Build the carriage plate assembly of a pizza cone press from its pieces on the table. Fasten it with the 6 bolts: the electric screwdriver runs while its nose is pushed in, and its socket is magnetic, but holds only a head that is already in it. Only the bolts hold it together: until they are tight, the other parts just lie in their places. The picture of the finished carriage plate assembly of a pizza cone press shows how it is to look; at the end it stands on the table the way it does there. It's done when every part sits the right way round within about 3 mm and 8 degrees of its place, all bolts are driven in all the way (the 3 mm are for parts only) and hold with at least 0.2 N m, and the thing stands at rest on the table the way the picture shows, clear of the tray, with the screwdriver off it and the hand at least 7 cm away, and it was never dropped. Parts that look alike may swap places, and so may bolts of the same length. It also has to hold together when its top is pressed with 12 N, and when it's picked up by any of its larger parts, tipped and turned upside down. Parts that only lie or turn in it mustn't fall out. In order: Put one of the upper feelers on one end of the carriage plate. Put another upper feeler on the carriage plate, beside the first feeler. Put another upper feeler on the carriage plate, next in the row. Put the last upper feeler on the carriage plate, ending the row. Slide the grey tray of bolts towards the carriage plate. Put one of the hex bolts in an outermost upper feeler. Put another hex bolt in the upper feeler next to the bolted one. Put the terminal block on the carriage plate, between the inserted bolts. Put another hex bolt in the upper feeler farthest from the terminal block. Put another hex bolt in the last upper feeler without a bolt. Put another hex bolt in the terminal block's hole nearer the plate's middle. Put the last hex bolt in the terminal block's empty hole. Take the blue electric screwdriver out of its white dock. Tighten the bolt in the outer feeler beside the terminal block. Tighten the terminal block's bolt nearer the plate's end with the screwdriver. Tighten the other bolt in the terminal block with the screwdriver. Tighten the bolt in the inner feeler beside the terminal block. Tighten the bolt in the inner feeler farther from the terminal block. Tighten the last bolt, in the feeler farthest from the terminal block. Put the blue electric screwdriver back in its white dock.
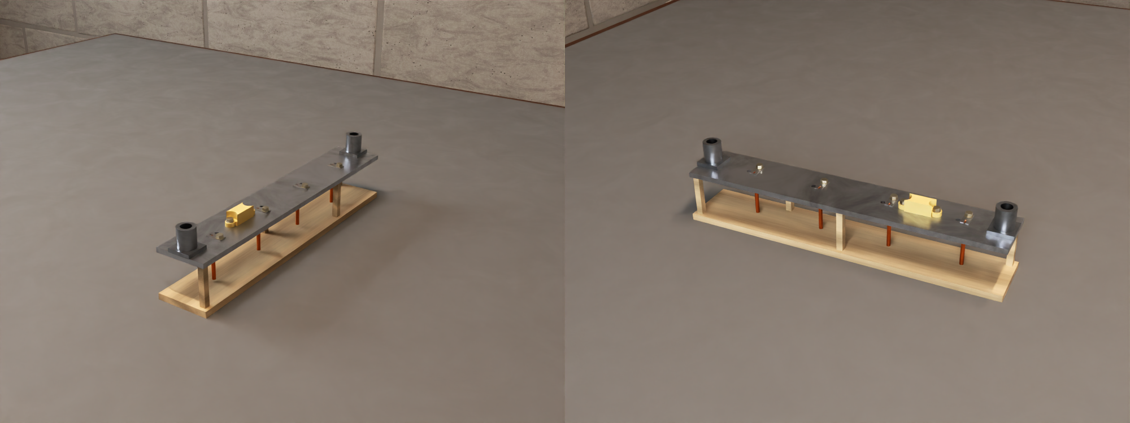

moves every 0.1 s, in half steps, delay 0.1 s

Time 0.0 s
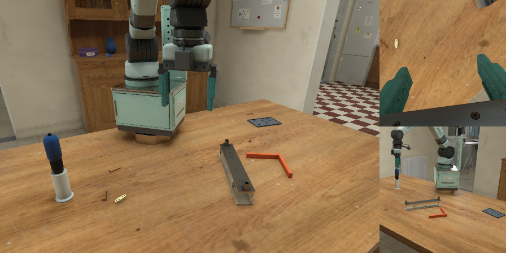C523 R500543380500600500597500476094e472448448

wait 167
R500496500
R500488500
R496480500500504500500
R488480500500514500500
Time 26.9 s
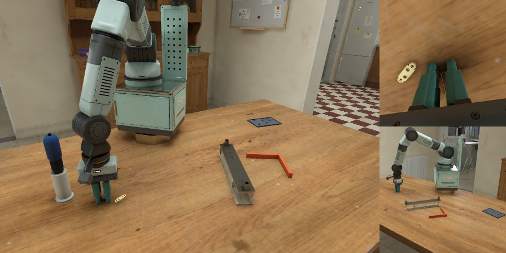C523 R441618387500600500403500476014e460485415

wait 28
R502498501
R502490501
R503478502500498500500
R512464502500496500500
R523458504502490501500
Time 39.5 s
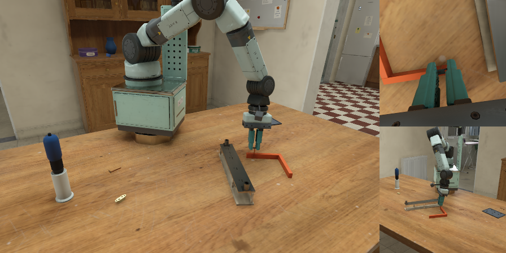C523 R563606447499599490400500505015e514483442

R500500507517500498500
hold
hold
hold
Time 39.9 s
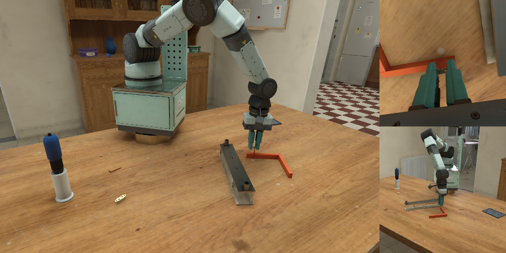C523 R563606448500600500400500505014e511485437

hold
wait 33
R501494498
R499488497
R498478496
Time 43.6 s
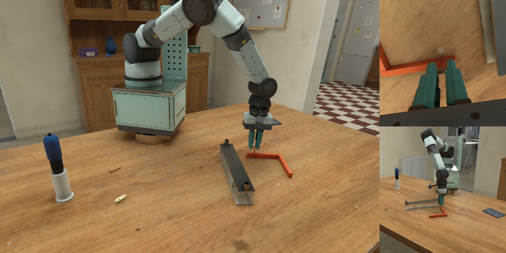C523 R563605448500600500400500505014e510484437

R495468497500500504500
R486462497502498513500
R475458495503494523500
R462462494503492534500
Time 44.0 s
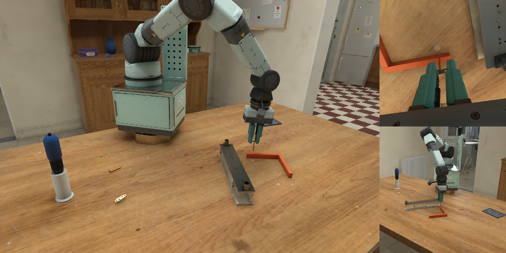C523 R560597447491600501400491503014e508481437

R453468494503492543500
R447480495502492545500
R447488495502494545500
R456496496500494539500
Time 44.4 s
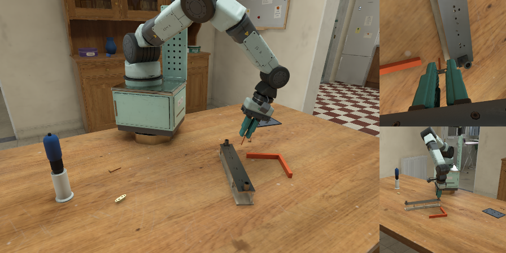C523 R550592446461592502408461497014e511484438

R461502496500494537500
R471508497500496528500
R479514497498496520500
R487516499499498511500
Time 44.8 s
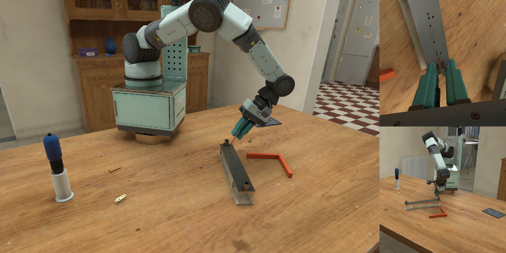C523 R543593445443582500418443494014e516490440

R496514500
R500510500
hold
hold
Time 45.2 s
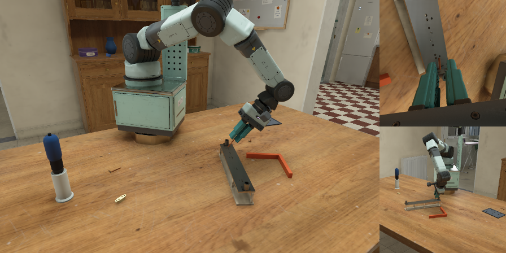C523 R542595445441581500419441494014e517492440

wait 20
R503502499
R503504499
R503506499
R502506501
